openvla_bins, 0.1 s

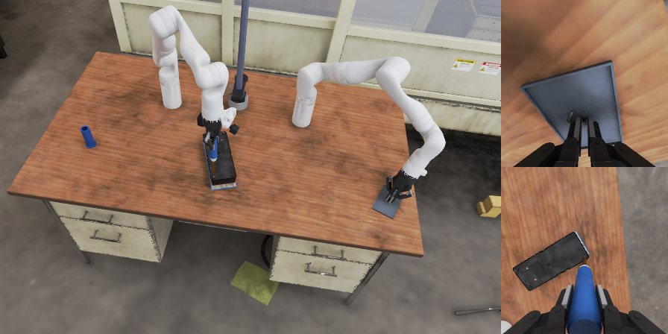R -138 -95 1458, -6 61 79, -32 74 -60, 30. L 603 129 1670, -32 75 57, 66 61 -43, 7. Camera 2151, 5 -61 -79

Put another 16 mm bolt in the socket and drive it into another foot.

128 128 128 128 128 128 1 128 128 128 128 128 128 13
